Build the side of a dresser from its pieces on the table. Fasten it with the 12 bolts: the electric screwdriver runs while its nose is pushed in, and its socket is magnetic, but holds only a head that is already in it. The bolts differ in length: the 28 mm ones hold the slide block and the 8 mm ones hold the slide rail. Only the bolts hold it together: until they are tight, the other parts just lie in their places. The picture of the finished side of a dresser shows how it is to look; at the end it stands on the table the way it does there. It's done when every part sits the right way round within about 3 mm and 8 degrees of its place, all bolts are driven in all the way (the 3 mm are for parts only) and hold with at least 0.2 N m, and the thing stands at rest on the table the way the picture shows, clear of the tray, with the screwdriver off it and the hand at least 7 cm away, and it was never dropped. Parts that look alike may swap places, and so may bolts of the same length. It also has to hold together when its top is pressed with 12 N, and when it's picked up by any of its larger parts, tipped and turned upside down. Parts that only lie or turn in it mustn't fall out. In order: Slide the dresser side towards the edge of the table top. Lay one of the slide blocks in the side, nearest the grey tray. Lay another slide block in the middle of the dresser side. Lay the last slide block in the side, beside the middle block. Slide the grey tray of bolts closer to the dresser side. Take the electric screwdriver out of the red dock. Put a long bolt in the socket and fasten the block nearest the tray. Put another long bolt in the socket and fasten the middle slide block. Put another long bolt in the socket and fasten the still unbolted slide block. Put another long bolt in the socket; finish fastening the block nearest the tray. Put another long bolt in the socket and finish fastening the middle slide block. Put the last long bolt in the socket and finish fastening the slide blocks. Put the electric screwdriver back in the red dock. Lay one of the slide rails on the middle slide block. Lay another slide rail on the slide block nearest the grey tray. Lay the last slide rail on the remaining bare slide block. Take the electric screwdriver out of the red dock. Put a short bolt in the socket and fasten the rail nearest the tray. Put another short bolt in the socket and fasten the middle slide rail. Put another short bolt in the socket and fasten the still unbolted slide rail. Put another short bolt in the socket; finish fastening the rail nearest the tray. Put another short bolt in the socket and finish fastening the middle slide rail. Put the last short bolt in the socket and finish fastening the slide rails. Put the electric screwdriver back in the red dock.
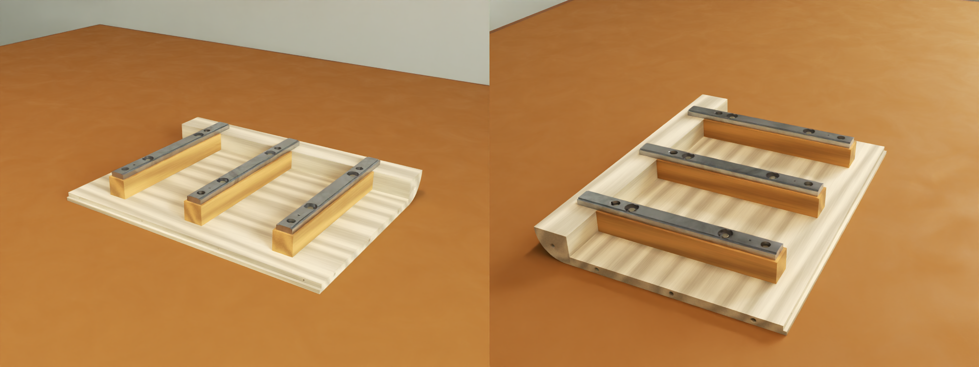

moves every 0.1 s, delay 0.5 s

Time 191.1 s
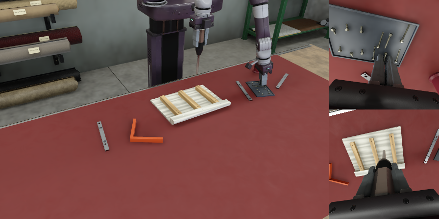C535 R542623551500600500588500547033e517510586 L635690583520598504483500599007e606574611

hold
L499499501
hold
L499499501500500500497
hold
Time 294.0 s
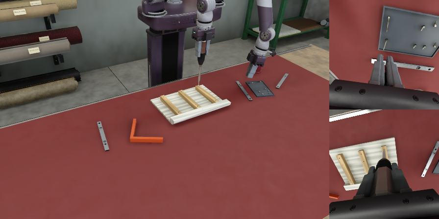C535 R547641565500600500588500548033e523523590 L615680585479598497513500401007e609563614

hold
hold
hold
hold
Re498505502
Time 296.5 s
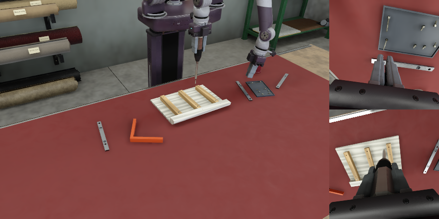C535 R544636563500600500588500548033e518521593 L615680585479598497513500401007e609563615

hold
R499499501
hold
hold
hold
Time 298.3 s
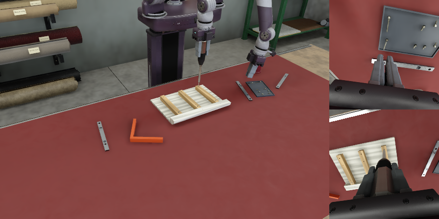C535 R547641565500600500588500547033e522524591 L615680585479598497513500401007e609563615

hold
hold
hold
R499497500
hold
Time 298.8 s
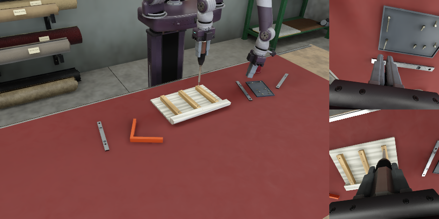C535 R547641565500600500588500547033e522524591 L615680585479598497513500401007e609563615

R500497500
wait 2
R499498501
hold
R499499501
R499500501
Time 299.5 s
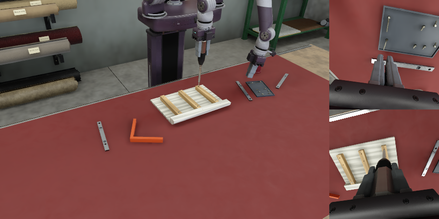C535 R547641564500600500588500547033e522524591 L615680585479598497513500401007e609563615

R499500501
R500500501
hold
R499499501
R499500501
R499500501
R499500501
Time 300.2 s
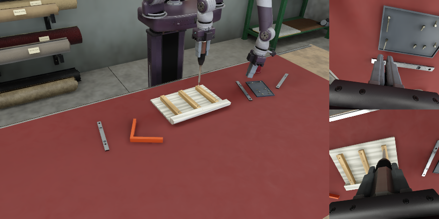C535 R547641564500600500588500547033e522524591 L615680585479598497513500401007e609563615

hold
hold
hold
hold
hold
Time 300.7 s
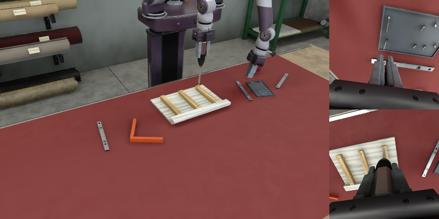C535 R547642564500600500588500547033e523525591 L615680585479598497513500401007e609563615

hold
R499500501
R499502501
R499504501
R499504501
R499504501
R499503501
R499503501
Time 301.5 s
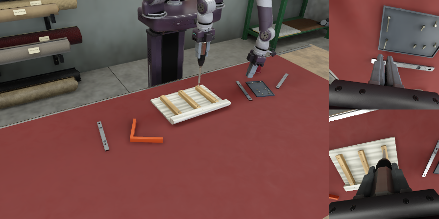C535 R547643565500600500588500547033e523525590 L615680585479598497513500401007e609563615

R498504501
R498504501
R498504501
hold
hold
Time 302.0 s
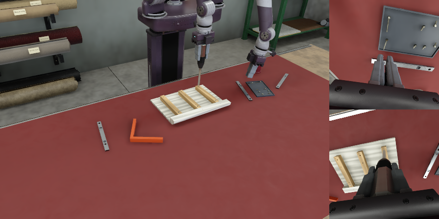C535 R547646565500600500588500547033e525527589 L615680585479598497513500401007e609563615

R499503501
hold
hold
hold
hold
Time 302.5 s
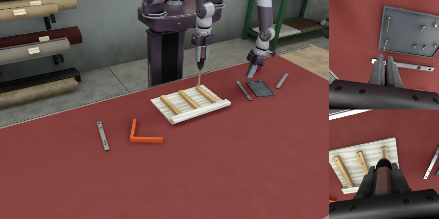C535 R547647565501600500588499547033e525528588 L615680585479598497513500401007e609563615

hold
Re497506504
hold
R497503502
hold
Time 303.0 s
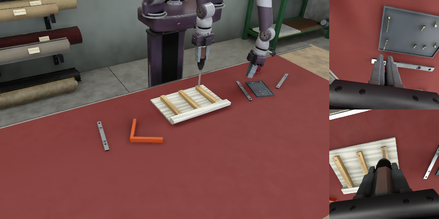C535 R547647565501600500588499547033e525528588 L615680585479598497513500401007e609563615

hold
hold
R498503501
R498504501
hold
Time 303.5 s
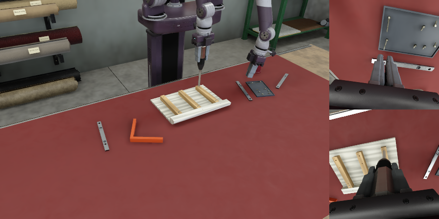C535 R547648565501600499588499547033e524529589 L615680585479598497513500401007e608563615

hold
L502505501500500501500
L505512501500501503500
R498504501 L505514502500501504500
L504512502499500503500
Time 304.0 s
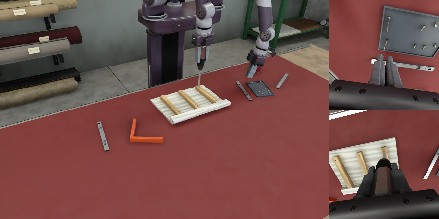C535 R547648565501600500588499547033e524529589 L615680585479598497513500401007e608563615

L502510501
L500508501
L499504500500500500500
L499501500
R498504501
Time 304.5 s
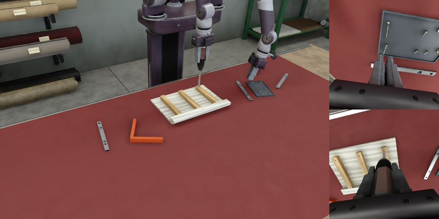C535 R547648565501600500588499547033e524529589 L617685585475597498512501401007e612570615

hold
hold
L500500500
L500502500
L500503500
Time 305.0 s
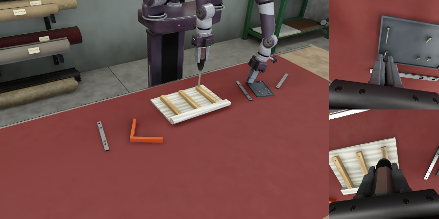C535 R547649565501600500588499547033e524530589 L617688585474597497512500401007e613572615

L499502500
R497504502 L499501501
L499501501
L499501501
L499502501
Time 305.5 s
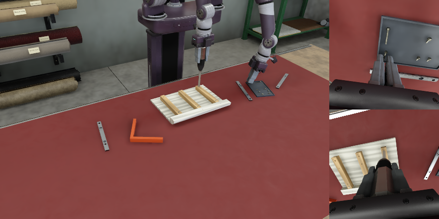C535 R547649565501600500588499547033e524530589 L618689585474597497512500401007e613573615

hold
R498503501 L499498500
hold
hold
hold
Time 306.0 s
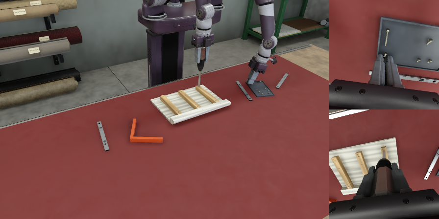C535 R547649565501600499588499547033e524530589 L618690585474597497512500401007e613574614

hold
L500499501500500500497
R498503501
R497504501
hold
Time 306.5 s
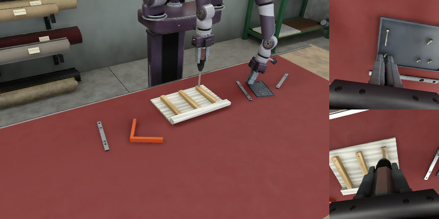C535 R547649565501600500588499547033e524530589 L617690585474597497512500401007e613574614

hold
L499500500500500500496
hold
hold
L499494500500500500505
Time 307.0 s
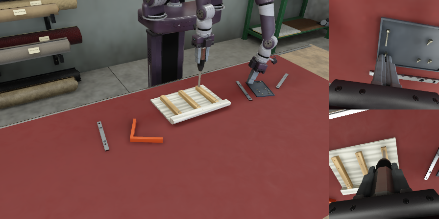C535 R547649565501600500588499547034e524530588 L618690585474597497512500401002e613574615

L499486500
L499482500
L499483501
L499489501
L500495500
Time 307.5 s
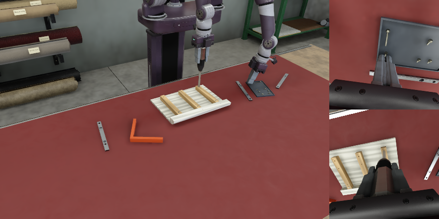C535 R547649565501600500588499547034e524530588 L618690585474597497512500401001e613573615

hold
hold
hold
hold
R497504501500500500500 L498499500500498500500
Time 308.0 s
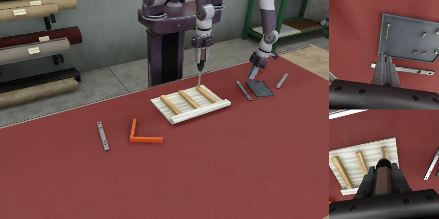C535 R547649565501600500588499547034e524530588 L618683586474597497512500401002e612567616

R493503498503500497500 L495498497502489501500
R489503495507500494500 L492496495503478502500
R485504490510500492500 L489495493505469504500
R484505487511500491500 L487494493506463505500
R484506488510500492500 L486494493507460506500
R486507491507500493500 L486494492508460507500
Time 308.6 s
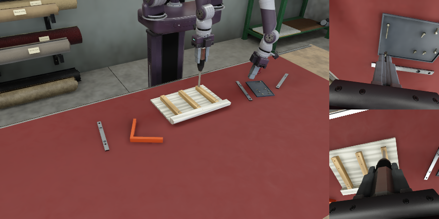C535 R547649564502600500588498547033e523530587 L617683585474596497515501401002e612567616

R491505495504500497500 L487494491508460508500
R496502498501500501500 L488495492508460509500
R498499500 L488495492508461510500
R497495499 L486494492508461510500
R495490498 L486493491509461511500
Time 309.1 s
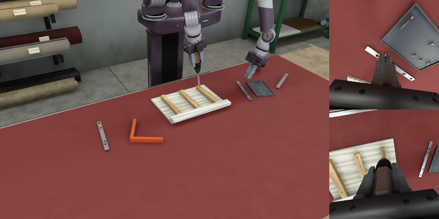C535 R540650558523595520585470544033e512535576 L611680581471595490571514431002e610564615

R495483496 L486493492509461511500
R497478497 L485493493510462512500
R500477500499500499500 L485493493510462513500
R510474502499501495500 L486494492510463514500
R522474502499501489500 L487494492510463514500
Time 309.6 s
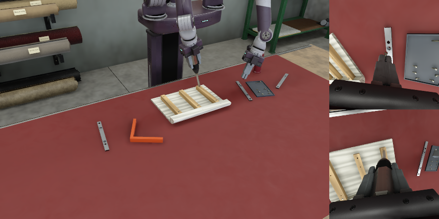C535 R538650557524594523584468543033e511534575 L604677576466592481594535501002e607562614

R531480501499501485500 L487495492511463515500
R535490501498502483500 L486495492511463516500
R532494502498502483500 L486494492511464516500
R526495502498502485500 L487494493512465516500
R519496501499501489500 L487494494511467516500
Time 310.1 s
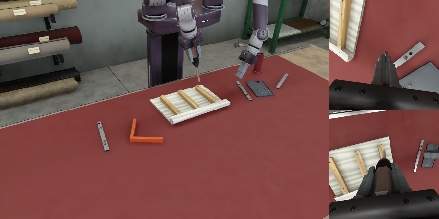C535 R540638555529594520583465543033e508527582 L596674571461588473557546568002e605560612

R512498501499501493500 L488495495510470516500
R506499501499501496500 L491496496508477513500
L494497497506484509500
R500498501
L499498500500498501500
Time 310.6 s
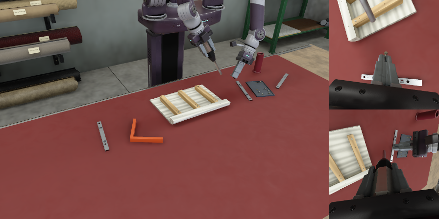C535 R557634556554583516572445542033e509529582 L589671567458584465487533594002e602558610

hold
hold
hold
hold
hold
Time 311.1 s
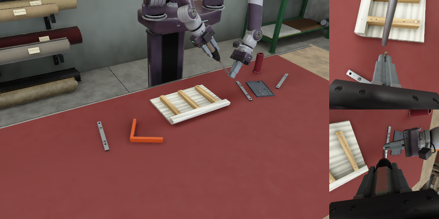C535 R559634555558580515570442542033e509530582 L586670565456580460454517587002e602558610

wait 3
R500500503
R501502506
R502504507
R503504506
R502503504
hold
hold
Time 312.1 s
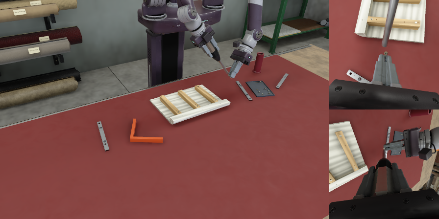C535 R560634556558580515570442542033e510530582 L586670565456580460453517587002e602558610

hold
hold
hold
hold
hold
R500499501
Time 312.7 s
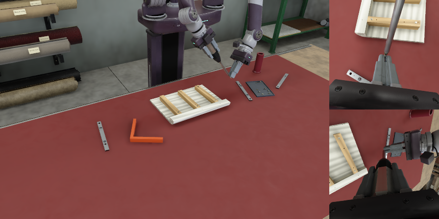C535 R561636558558580515570442542033e511531582 L586670565456580460453517587002e602558610

R501500501
hold
R500499502501501500500
R500499502505507501500
R500500501509512502500
R500500501511515502500
R500499501511515502500
R500498501511515503500
R500499501511515503500
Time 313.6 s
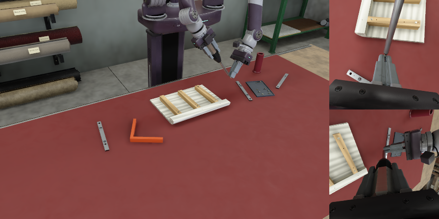C535 R561637558558580515571442540033e511531582 L586670565456580460453517587002e602558610

R500500502511516502500 L500499501500500500490
R500499501510514502500
R500498501506508501500 L499498501
L499498501500500500505
hold
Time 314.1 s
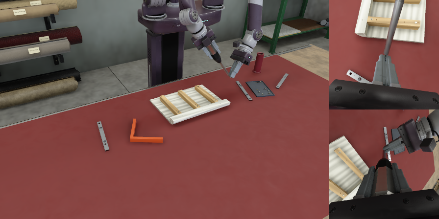C535 R561637558558580515580441506033e512531581 L586670565456580460453517587000e602558610

L499499501
hold
hold
hold
hold
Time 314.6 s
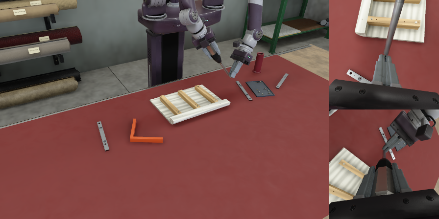C535 R561637558558580515581444486033e512531581 L586670565456581460453517587002e601558610

hold
hold
R499498501
R499497501
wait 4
Re497504505
hold
L499500501500500500515
L499499500500500500510
L499501501
L500500501
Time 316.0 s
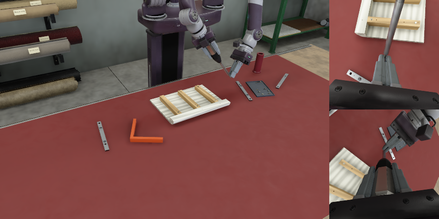C535 R561637558558580515581444486033e511532581 L586670565456580460453517587002e601558610

R498497501 L501497503500501499497
R494491500 L507488508499503498500
R489486499499499501500 L512483512496508495497
R482485498496497503500 L515490513492520489500
R478487497494494506500 L517501512489530484500
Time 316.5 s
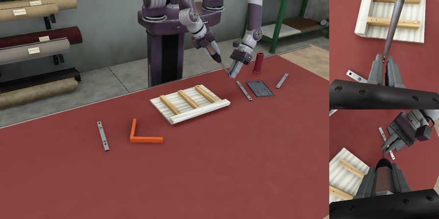C535 R561637558558580515581443486033e511532582 L585670565456580460453517587012e601559610

R478493497492491510500 L517506510488535482500
R479499497490489512500 L516507509488536481500
R480502499489487513500 L517507509488536482500
R480503500490487513500 L516507510489537483500
R481502501491487513500 L516506510490537483500
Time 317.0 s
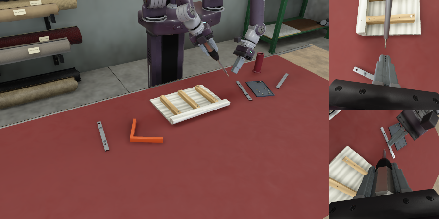C535 R555632557555582514583446491033e507527586 L591666569457582462476530592000e604554615

R480502501492487514500 L516506509490537484500
R480501500493486514500 L516507509490538485500
R481502499494487513500 L516508510491538486500
R484500499495489511500 L516506509491538486500
R487499500496491509500 L515506509492539487500
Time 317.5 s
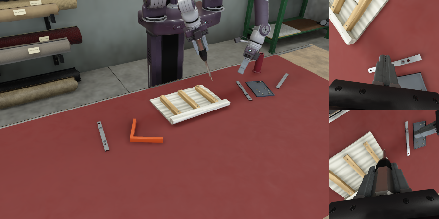C535 R544633556531595508593468518033e507523591 L601670574462588471549546574000e607557617

R489499501498493507500 L516506509492539488500
R493499501499495505500 L517506509492539488500
R497499500 L516506509493539489500
L515505509494540490500
L516505509494540490500
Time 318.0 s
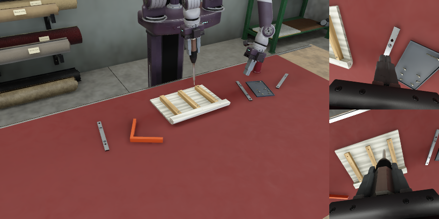C535 R534634556507600502591493542033e509522593 L610674578468592479593535511000e610560618

R499498501 L516505509494540491500
L514504509495538493500
L512504507496534494500
L510503506497526495500
L506501504499518496500
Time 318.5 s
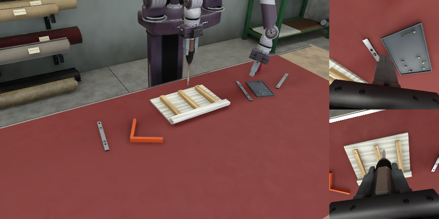C535 R532635556501600501588499547033e509522593 L619678583474596488578513439000e612563619

L503500503500509498500
hold
hold
hold
hold
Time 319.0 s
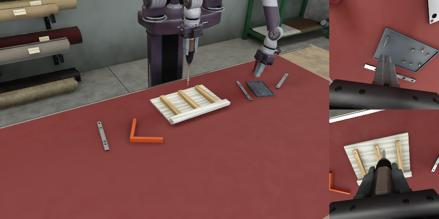C535 R532634556501600500588499547033e509522593 L626680586479598495526501403000e614566620

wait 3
R495500499
R485503495
R480505493499499501500
R482507494
R488508496
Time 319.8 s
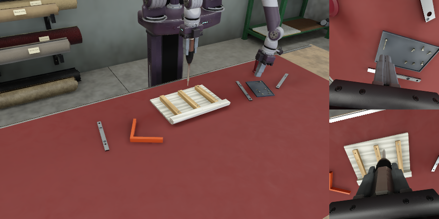C535 R532635556501600500588499547033e509522593 L627680586480598496524501403000e614566619

R494508498
R498506500
hold
hold
L499499501
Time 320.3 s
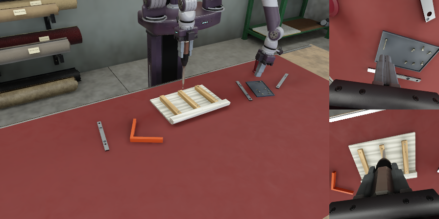C535 R524639553500600500588500548033e507524589 L626680586480598496524501403000e614566619

hold
hold
R500499501
hold
R500500501
